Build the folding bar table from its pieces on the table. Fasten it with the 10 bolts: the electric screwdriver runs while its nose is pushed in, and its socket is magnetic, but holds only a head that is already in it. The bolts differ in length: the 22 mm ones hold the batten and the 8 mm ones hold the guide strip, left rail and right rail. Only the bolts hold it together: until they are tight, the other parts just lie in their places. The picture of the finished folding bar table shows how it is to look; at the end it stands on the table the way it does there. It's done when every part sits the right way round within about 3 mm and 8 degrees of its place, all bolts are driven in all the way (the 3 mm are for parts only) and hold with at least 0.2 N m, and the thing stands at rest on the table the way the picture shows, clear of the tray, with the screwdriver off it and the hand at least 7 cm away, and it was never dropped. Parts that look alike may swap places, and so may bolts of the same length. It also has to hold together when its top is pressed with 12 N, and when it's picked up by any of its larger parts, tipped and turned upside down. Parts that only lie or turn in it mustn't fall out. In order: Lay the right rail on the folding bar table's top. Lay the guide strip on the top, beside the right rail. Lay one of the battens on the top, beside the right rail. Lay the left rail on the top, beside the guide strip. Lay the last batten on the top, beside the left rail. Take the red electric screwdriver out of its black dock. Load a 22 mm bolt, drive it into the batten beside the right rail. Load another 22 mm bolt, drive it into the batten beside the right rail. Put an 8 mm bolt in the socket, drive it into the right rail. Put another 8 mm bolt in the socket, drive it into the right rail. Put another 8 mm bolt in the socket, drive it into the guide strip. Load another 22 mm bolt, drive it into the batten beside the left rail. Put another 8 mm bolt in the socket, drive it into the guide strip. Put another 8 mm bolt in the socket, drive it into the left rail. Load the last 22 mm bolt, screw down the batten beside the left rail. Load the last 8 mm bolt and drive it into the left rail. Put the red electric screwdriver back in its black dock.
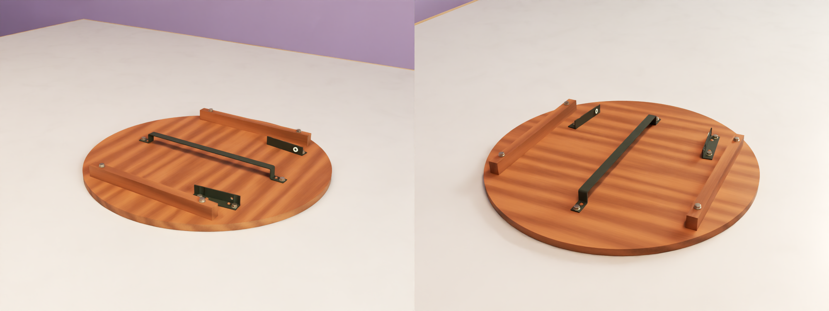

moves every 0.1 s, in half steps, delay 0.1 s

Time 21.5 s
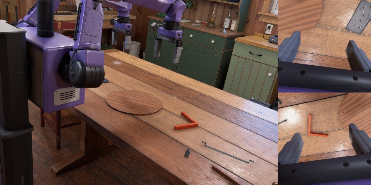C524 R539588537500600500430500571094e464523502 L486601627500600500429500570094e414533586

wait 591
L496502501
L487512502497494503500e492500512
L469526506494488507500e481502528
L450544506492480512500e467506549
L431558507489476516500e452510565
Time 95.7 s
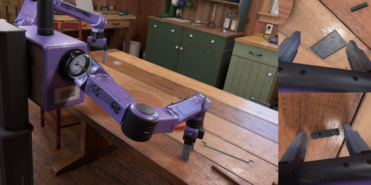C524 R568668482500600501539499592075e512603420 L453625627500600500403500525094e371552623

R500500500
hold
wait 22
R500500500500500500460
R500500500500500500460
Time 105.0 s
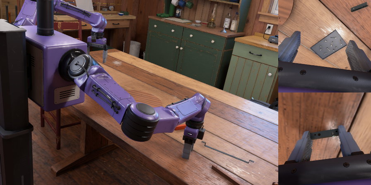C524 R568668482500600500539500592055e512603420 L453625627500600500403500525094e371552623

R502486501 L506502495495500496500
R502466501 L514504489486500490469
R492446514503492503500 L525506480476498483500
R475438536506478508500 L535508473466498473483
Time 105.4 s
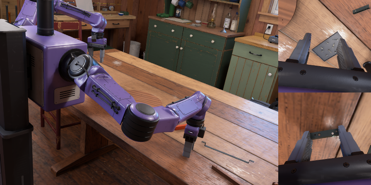C524 R568663482500600501539499592055e512602420 L455626625505600493403506525054e371554624

R457442562510462515500 L541510468461498470500e479552521
R442454585513448520500 L544510465458498467500
R434462599518438524500 L546512463456496466500
R427468606522434525500 L548512464454496464500
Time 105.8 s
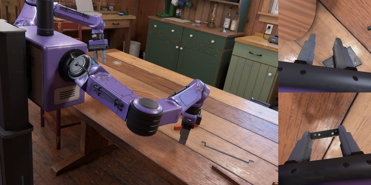C524 R560654495489599506513495599055e517596423 L463627619522593470406529519037e368563628

R425468607524434526500 L547512466454496464500
R424468609528436525500 L546512465454498466503
R424470611531436524500 L544514465454498466500
R426472612533436522500 L544516465454498466496
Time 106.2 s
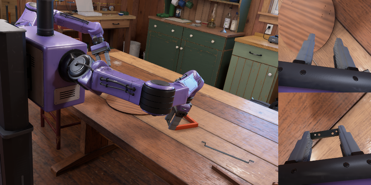C524 R547649513471595513476480595055e525584432 L471630613540575448414551507040e367572630

R424474611538436521500 L543518467454498466500
R423476609540438520500 L542520469456496466500
R423480607542440519500 L541520468454498466500
R423482607545442517500 L541520468454498466500e517580507
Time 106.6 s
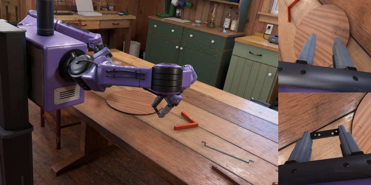C524 R534645531455587518447457574055e530575445 L478633607553550431425566491036e369582633

R424482609549444516500e524498574 L538520471456498466500
R424484609552446515500 L534522475459498469500e523578500
R426484612554446514500e525508580 L529516479466498475500
R424492609557448512500 L522516483474498482500
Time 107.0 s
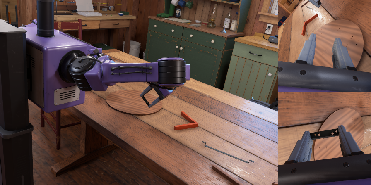C524 R521642549440577524433436538055e535574459 L484636603560522423438574473036e373595633

R424494609559452513500 L514510489483498487500
R426496610561454512500 L508504494
R426496610563458512500
R426496612564460510500
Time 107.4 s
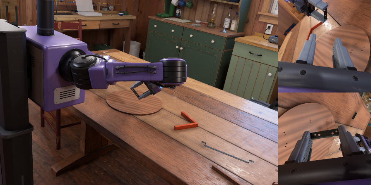C524 R509641568428563529433426494055e537581473 L486638601561513422443575467036e375599633

R429494607562464510500e499560581
R435494596558468509500
R448496579550476506500
R460498557538482505500
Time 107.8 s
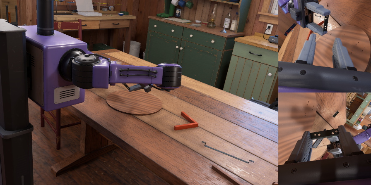C524 R498640584418548531442431457055e536590487 L486638601562513422443575467036e375599633

R477500537524490503500
R488500519
hold
R499500502502500501500
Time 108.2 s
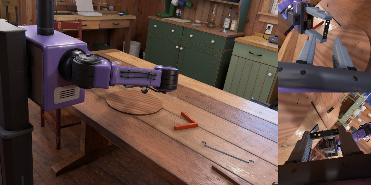C524 R495640589416544533445435447055e535593491 L486638601561513422443575467036e375599633

hold
hold
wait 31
L504500495500500500487
L518502480
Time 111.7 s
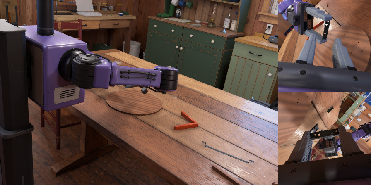C524 R495640589416544533445435447055e535593491 L486638601561513422443575467030e375599633

L533506464500500500492
L543510452
L544512450
L538510455
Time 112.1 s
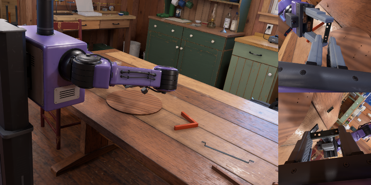C524 R495640589416544533445435447055e535593491 L491639595561513422443575467015e381600632

L529508465
hold
L507502492
hold
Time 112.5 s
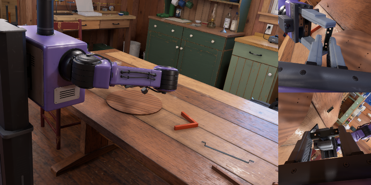C524 R495640589416544533445435447055e535593491 L496640590561513422443575467015e384601632

hold
L500500500500500500485
hold
hold
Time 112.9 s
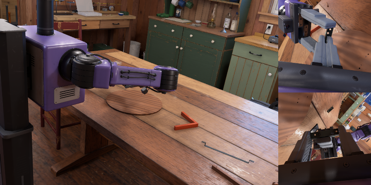C524 R495640589416544533445435447055e535593491 L496640590561513422443575467000e385601632

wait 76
R507496498500500500514
R526486491
R547476480501500498500
R566470465502498494493
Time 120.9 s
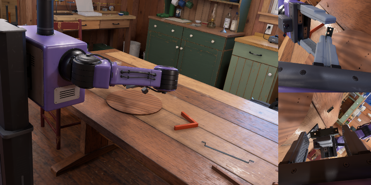C524 R497639588416544533445435447069e536592489 L496640590561513422443575467000e385601632

R579474450501496488482
R587484431502494478500
R589492417501490469492e508474436 L499500498503500503500
R591498408500488463500 L499504498512500508500e497484503
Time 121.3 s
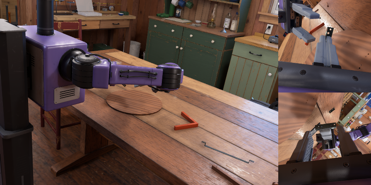C524 R510635579420551532441441445043e537588481 L496640590561513422443575467000e385601632

R595500403501488461493e501476432 L498508493521500514500
R599506402499486460500 L496518493531500522500
R601506402499486460500 L496518493538500526500
R599508402499484460500 L494520492544502529500
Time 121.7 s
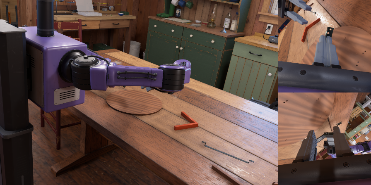C524 R527635563431567527433456440036e537584469 L496642589559528425436573477000e385594633

R599512404497484460500 L492522493545502532500
R599518404497482462500 L492522493545502532500
R600520406495482461500 L491522495545502532500
R598522406495482461500e493504454 L490522497545502532500
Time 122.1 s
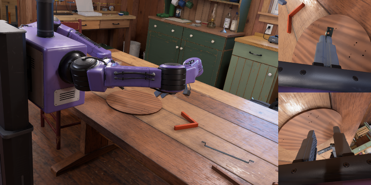C524 R544637547446582521430471434036e536582460 L494646587551557435423564496000e392577631

R596520405495482461500 L490520497545504532500
R595524403494482463500 L490518499547504532500
R595528403492482462500 L488520497547504532500
R595532403492480462500 L488518499545502532500
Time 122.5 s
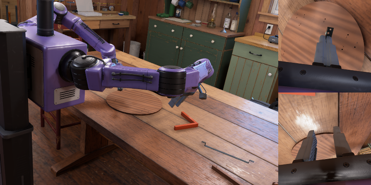C524 R560641531464592514433485428036e534583453 L493649587537580452413547512000e404559622

R597534403490480464500 L488516499544502534500
R599534402490480464500 L487514500544502534500
R598534406489482466500 L488514499544504534500e573448400
R590532414491482468500e491518472 L488512499543504531500
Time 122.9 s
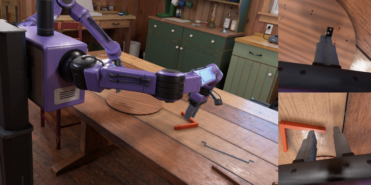C524 R577647515483598506439494421036e532584447 L491652587519595475406525523000e417547605

R578528427491484472500 L488518499539504530500
R558522444492488477500 L490532499531504524500
R540516462494492484500 L492548500522502517500
R521508479 L496550499
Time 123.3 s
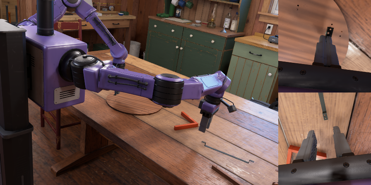C524 R590651503497600501445499416036e531586444 L489656586502600496404503528000e427545592

R509504492497498495500 L498542499
L500524500
hold
hold
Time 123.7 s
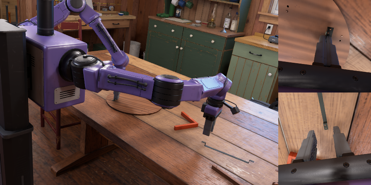C524 R591652501500600500446500416036e531586443 L489662586500600499404500528000e430548590

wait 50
L500502500
L499506502
L499510504502500501500
L499510504
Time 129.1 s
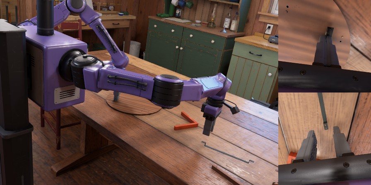C524 R591652501500600500446500416036e531586443 L489663586500600499404500528000e430548590

L499510502
L498508501
L498508501
hold
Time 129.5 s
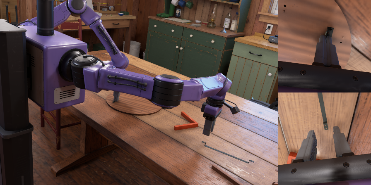C524 R591652501500600500446500416036e531586443 L488665587500600500404500528000e431549590

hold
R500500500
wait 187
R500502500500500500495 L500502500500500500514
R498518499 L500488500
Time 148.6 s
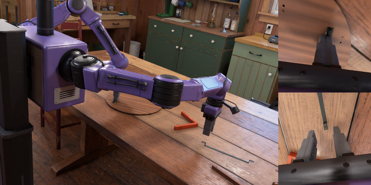C524 R591652501500600500446500416035e531586443 L488665587500600500404500528000e431549590

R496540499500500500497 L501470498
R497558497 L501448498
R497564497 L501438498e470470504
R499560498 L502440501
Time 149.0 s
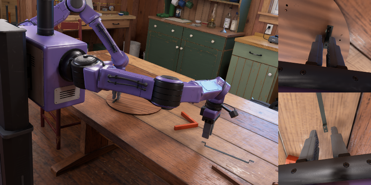C524 R591659501500600500446500416028e531588444 L488659587500600500404500528014e428545590

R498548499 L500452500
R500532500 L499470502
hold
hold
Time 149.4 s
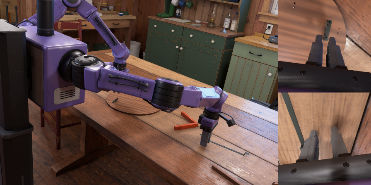C524 R591666500500600499446500416028e532589445 L489652587500600500404500528014e425542590

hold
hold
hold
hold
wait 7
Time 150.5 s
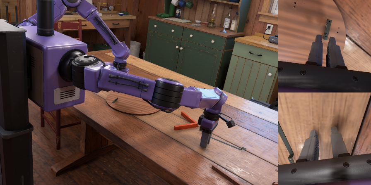C524 R591667500500600500446500416028e532589445 L489652587500600500404500528014e425542590

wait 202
R500492500
R499474502
R501456511502500501506
R503442532500502500500
R505440556500504500500
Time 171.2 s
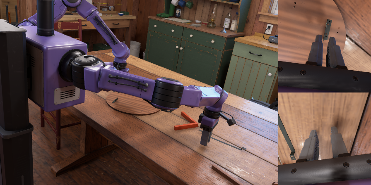C524 R591662501500600500446500416034e532588445 L489652587500600500404500528014e425542590

R504446580500506500500
R505458591500506500500
R507472592500506500500
R506484579500504500505
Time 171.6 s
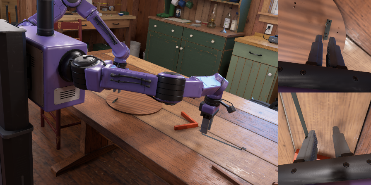C524 R592653514500600500444500417034e535585456 L489652587500600500404500528014e425542590

R505492562500504500500
R502498542
R502498523500502500497
R499500510
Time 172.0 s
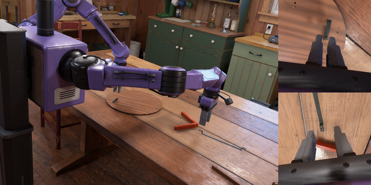C524 R593652524500600500442500419038e537584464 L489652587500600500404500528014e425542590

hold
hold
hold
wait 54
R500504500501500498495
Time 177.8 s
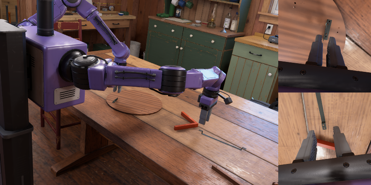C524 R593652525500600500442500419036e537584464 L489652587500600500404500528014e425542590

R502522501
R502544501500500500497e503522505
R500562500
R499566502 L500500500
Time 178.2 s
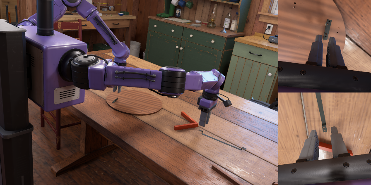C524 R593658525500600500442500419028e537587465 L489651587500600500404500528014e426542590

R499560502
R500544500
R500526500
hold
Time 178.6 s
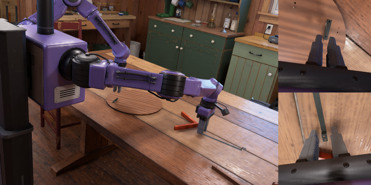C524 R593667525500600500442500419028e537590467 L489652587500600500404500528014e426542590

hold
hold
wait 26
R500500500500500500472
hold
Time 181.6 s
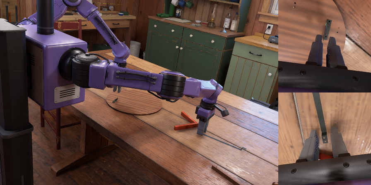C524 R593667525500600500442500419016e537590467 L489652587500600500404500528014e426542590

hold
hold
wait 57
L500500500500500500505
R498486499 L499496502497506495500
